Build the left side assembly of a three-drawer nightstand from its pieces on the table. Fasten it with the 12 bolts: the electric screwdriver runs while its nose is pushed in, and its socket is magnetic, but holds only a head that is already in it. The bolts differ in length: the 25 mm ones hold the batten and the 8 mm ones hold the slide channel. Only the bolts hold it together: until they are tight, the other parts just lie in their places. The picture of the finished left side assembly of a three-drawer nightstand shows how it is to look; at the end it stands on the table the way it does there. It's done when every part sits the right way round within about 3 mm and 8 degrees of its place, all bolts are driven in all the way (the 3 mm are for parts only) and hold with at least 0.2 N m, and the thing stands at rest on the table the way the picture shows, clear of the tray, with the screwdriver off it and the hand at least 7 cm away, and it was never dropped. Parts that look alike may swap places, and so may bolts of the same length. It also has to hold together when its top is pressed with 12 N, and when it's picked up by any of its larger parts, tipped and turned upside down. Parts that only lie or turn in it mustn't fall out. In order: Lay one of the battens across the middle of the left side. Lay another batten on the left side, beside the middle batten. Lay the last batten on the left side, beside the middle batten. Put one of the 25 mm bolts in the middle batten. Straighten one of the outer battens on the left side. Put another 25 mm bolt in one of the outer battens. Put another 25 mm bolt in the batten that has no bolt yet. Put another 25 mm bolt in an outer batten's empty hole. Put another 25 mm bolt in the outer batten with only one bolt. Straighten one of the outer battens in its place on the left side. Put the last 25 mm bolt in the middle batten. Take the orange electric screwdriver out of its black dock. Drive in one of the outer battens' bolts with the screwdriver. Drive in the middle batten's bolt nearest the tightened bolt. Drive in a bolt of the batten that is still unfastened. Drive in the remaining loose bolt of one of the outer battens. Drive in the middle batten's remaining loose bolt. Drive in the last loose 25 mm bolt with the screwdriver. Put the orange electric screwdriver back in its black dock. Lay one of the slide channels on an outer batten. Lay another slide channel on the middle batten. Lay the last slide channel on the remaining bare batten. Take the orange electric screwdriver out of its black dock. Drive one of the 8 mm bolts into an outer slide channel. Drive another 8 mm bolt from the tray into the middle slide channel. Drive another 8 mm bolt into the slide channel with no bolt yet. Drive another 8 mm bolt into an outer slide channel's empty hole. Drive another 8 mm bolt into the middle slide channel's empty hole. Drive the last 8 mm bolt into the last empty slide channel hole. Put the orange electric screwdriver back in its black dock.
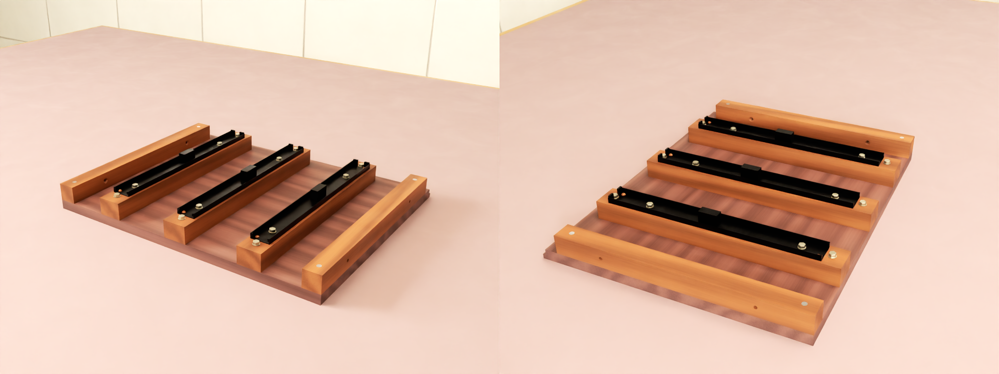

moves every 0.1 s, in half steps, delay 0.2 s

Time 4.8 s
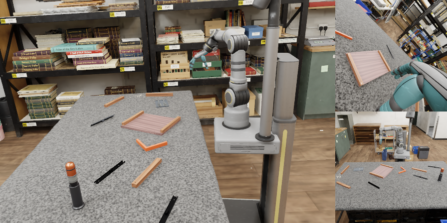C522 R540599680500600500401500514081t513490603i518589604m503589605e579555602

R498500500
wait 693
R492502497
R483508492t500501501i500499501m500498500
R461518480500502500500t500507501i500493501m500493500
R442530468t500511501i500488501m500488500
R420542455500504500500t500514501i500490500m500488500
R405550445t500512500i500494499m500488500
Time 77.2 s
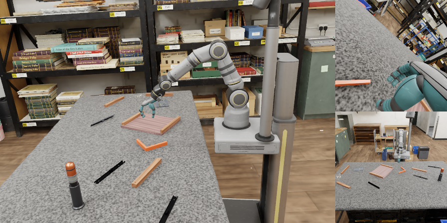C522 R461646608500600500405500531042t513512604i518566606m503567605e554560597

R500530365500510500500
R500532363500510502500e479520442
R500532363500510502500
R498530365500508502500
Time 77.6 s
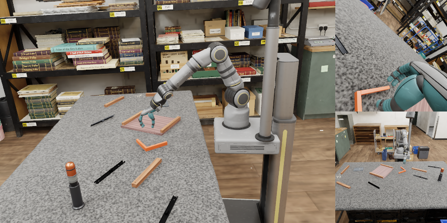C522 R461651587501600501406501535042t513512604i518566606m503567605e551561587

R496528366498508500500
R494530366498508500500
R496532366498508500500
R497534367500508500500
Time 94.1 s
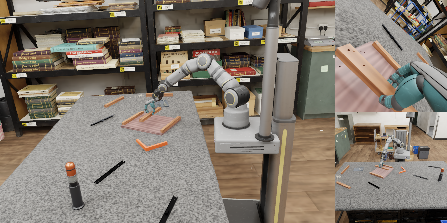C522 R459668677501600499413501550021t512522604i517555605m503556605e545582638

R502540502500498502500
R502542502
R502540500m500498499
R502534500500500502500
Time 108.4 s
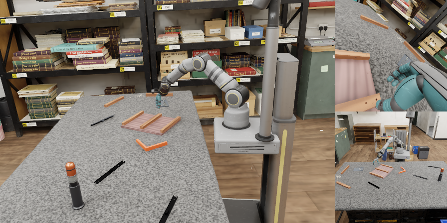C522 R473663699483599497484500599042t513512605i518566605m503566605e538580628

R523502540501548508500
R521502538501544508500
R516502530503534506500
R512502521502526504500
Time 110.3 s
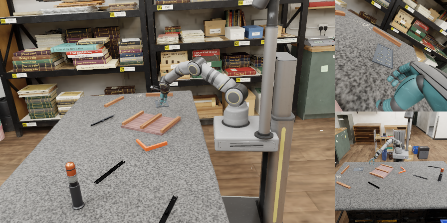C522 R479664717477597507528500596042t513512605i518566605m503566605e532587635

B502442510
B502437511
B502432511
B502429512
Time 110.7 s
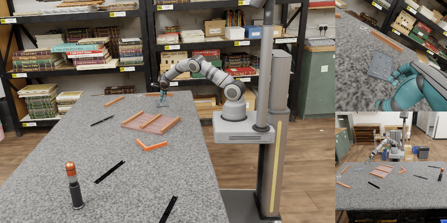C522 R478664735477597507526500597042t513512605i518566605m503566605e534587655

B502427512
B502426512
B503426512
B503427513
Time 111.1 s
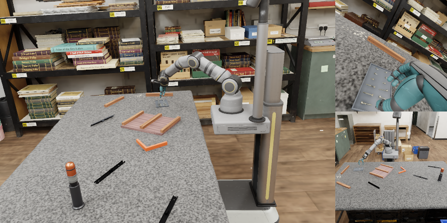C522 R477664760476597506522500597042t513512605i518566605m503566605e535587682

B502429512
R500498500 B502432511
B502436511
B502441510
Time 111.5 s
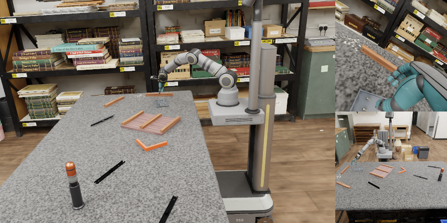C522 R474665786476597505519500598042t513512605i518566605m503566605e535587710

B502447509
B501454508
B501461507
B501468505
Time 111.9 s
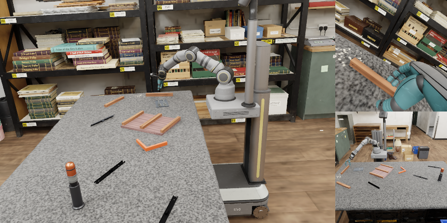C522 R471664808476597504516500599042t513512605i518566605m503566605e534587733

B501476504
B500485502
hold
hold
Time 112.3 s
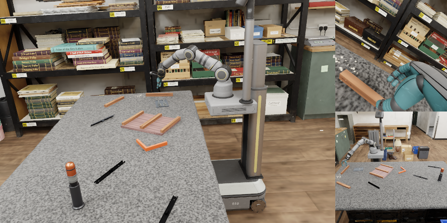C522 R469664820476597503514500599042t513512605i518566605m503566605e534587746

hold
hold
hold
hold
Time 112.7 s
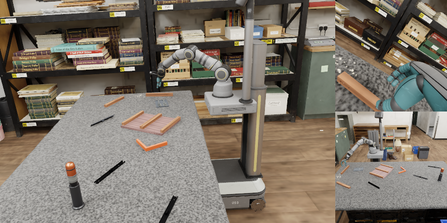C522 R469664821476597504514500599042t513512605i518566605m503566605e534587747

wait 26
R500502500
R502508500
R502522502
R504540504
R506554503500502500500
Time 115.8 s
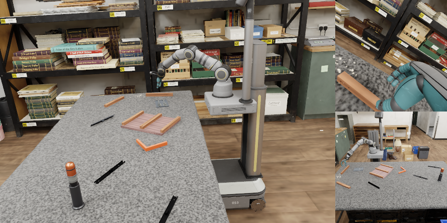C522 R469665821476597504514500599042t513512605i518566605m503566605e534587747

R506564503
R506560503
R504554504
R505540505
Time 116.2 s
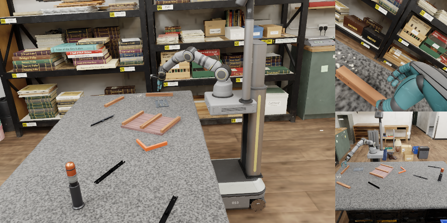C522 R470672821476597504515500599042t513512605i518566605m503566605e532590748

R503526508
R503512512
R501502512
R501498512
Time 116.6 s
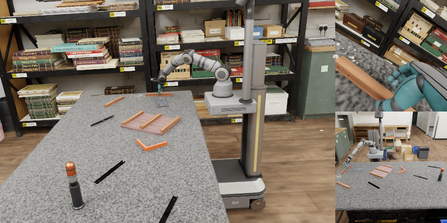C522 R471679822476597504515500599042t513512605i518566605m503566605e530594748

R501496512
R504494514
R502494516
R502494516
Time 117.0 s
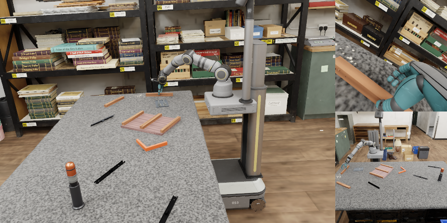C522 R471680824476597504515500599042t513512605i518566605m503566605e530595750

R502494516
R502496514
R502496514
R502494514
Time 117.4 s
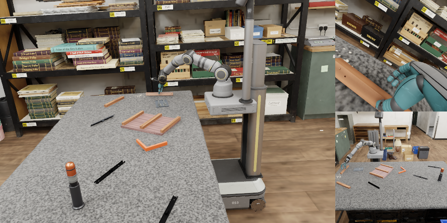C522 R471679826476597504515500599042t513512605i518566605m503566605e530596751

R501492512
R501488506
R499484494
R498482486
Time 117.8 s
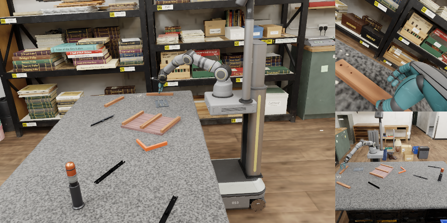C522 R472678828476597504515500599042t513512605i518566605m503566605e531596753

R498488482
R498494486
hold
R500498496
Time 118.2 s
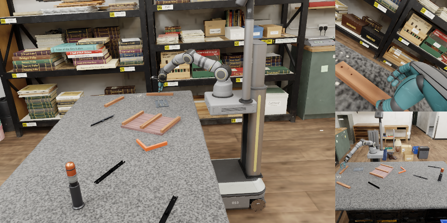C522 R472676827476597504515500599042t513512605i518566605m503566605e531594751

hold
hold
hold
hold
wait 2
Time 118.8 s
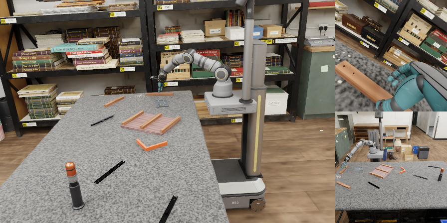C522 R471675826476597504515500599042t513512605i518566605m503566605e531594751

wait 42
R500500500500500498500
R498502500497500494500
R498504500496500486500
R496506500495502478500
R494510499497502472500
R494518499496500468500
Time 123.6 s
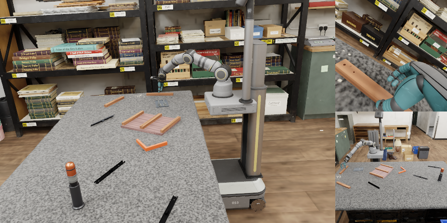C522 R471676826480598503515500599042t513512605i518566605m503566605e531595751

R496524498495500470500
R498528500495500476500
R498528500
R500524500499500492500
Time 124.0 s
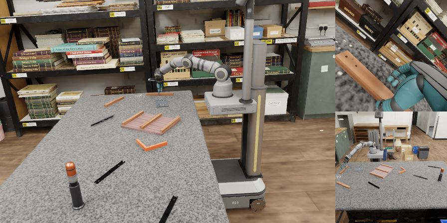C522 R471679826496600500516500599042t513512605i518566605m503566605e529603754

R500518500
hold
hold
hold
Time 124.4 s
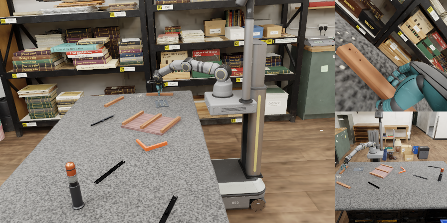C522 R471682826501600499516500599042t513512605i518566605m503566605e528609755

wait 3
Rt500504500i500497500m500497500
Rt500506500i500495500m500495500
Rt500506500
Rt500505500i500495500m500495500
Rt500505500i500496500m500495500
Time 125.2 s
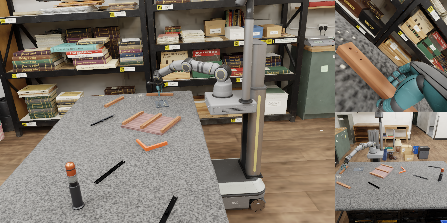C522 R471683826501600500516500599037t513514605i518564605m503564605e528610755

Rt500505500i500496500m500495500
Rt500505500i500496500m500495500
Rt500506499i500496500m500495500
Rt500500499i500495500m501500500
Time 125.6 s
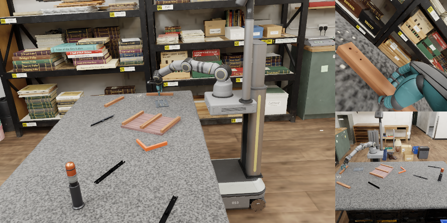C522 R471683826501600500516500599025t513520605i518559605m503558605e528610755

Rt500504499i500499500m500499499
Rt500509498i500497499m500497499
Rt501513497i500495498m500496498
hold
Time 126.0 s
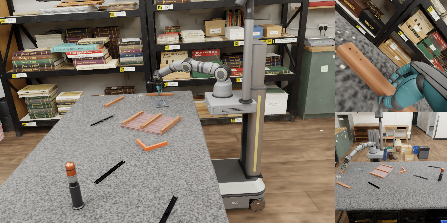C522 R471683826501600500516500599023t513521605i518556606m503556605e528610755

Rt501512497i499494498m500495498
hold
hold
hold
hold
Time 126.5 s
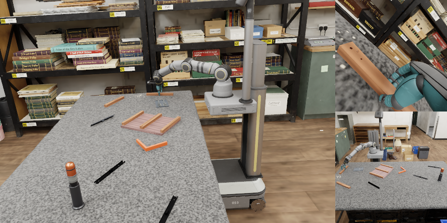C522 R471683826501600500516500599021t513523604i517556605m503556605e528610755

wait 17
Rt500511497
hold
hold
hold
hold
hold
hold
R500494500
R500492498
R500486498
R500484498
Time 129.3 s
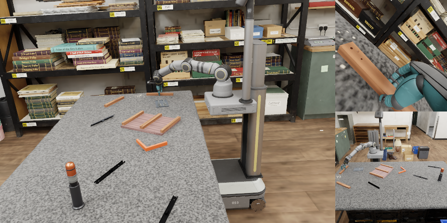C522 R471683826501600500516500599021t513523604i517556605m503556605e528610755

R502484500
R502486500
hold
hold
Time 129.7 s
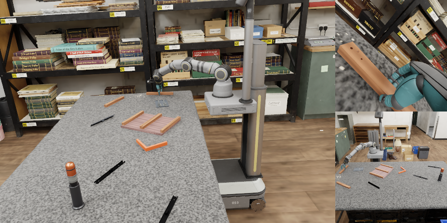C522 R471681826501600500516500599021t513523604i517556605m503556605e528608755

hold
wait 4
R500494500
R500480500e502482504
R500462500e502462504
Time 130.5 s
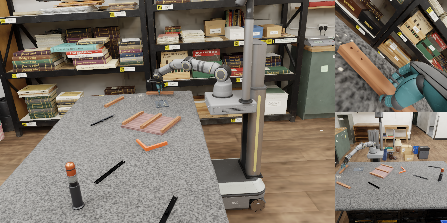C522 R471680826501600500516500599021t513523604i517556605m503556605e529608755

R500442500e500442504
R500430500e500430502
R500426500e500424500
R502428502i501493498e498428500
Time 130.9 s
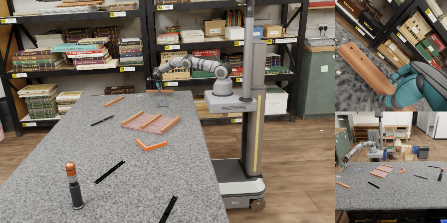C522 R471675826501600500516500599021t513523604i517556605m503556605e529603755

R500440502e498438500
R500458500
Ri499494499
Rm500496499
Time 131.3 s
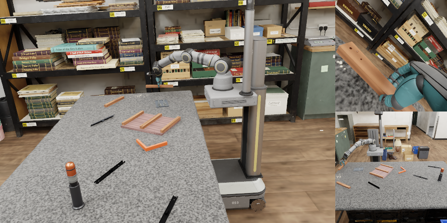C522 R471664826501600500516500599021t513523604i518556605m503556605e529592755

hold
hold
hold
hold
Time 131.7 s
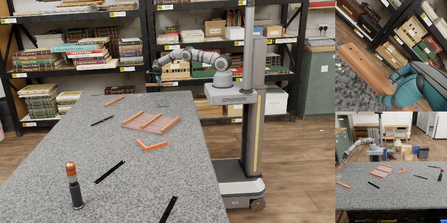C522 R471661826501600500516500599021t512523604i517556605m503556605e529590755

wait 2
Ri500493498
R502498496500496500500
R501500490500492500500
R503500475500482500500
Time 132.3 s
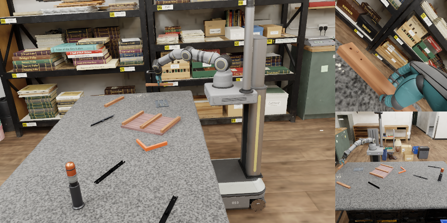C522 R471661826501600500516500599021t512523604i517556605m503556605e529590755

R504500463500472500500
R506500449500462500500
R507500439500454500500
R507500435500450500500
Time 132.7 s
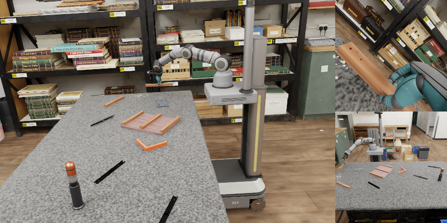C522 R471662823501600500508500600021t512523604i518556605m503556605e529585753

R507502435498450500500
R507502435498450500500
R508502435498450500500
R508502433500448500500
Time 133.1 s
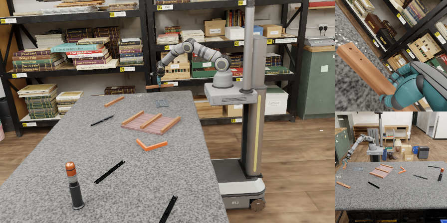C522 R472662814501600500483500598021t512523604i518556605m503556605e531573747

R510500434500448500500
R508500435500448500500t501511497
R508500435498448500500
R506502433498448500500
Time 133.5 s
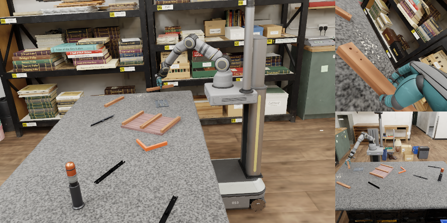C522 R474662804501600501456500590021t512523604i518556605m503556605e534566743

R506502431500448500500
R506502431500448500500
R506502431500450500500
R506502431498450500500
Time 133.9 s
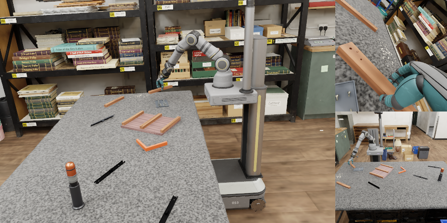C522 R475663793500600501433500574021t512523604i518556605m503556605e538561741

R506502433498448498500
R508502435500448498500t502510498e521482510
R508502435500448500500
R508502435500448500500
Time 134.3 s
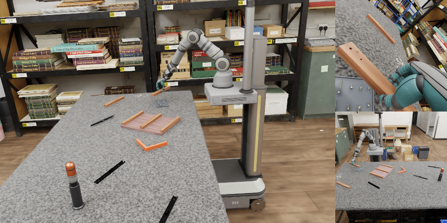C522 R475663782500600501415500553021t512523604i518556605m503556605e541558740

R508504433498448500500t501511497
R508504435498448500500
R508504433498450500500
R506504433500450500500
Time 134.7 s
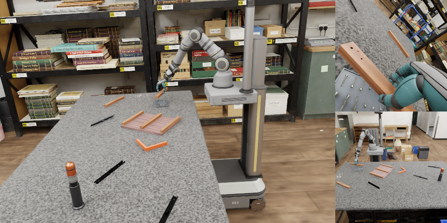C522 R476663772500600501404500527021t513522605i518556605m503556605e543556741

R508504435500450500500
R507502435500448500500t500511498
R508502435498448500500
R508502435498448498500
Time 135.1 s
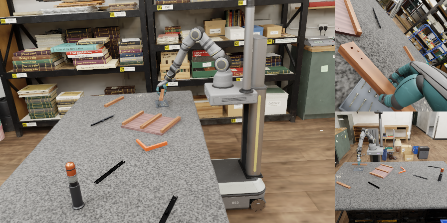C522 R477664762500600501400500499021t513523604i518556605m503556605e544555742

R508502433498448498500
R508502433500448498500
R508502435500448500500
R509504437500448500500
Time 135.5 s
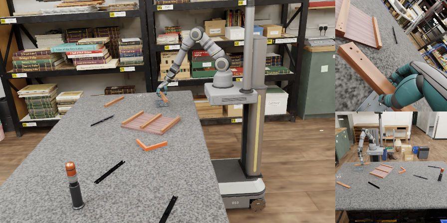C522 R479664751500600501404500471021t513523605i518556605m503556605e544555741

R509504437500448500500m501496499
R507504435500450500500
R506502433500450500500
R506502433498448500500
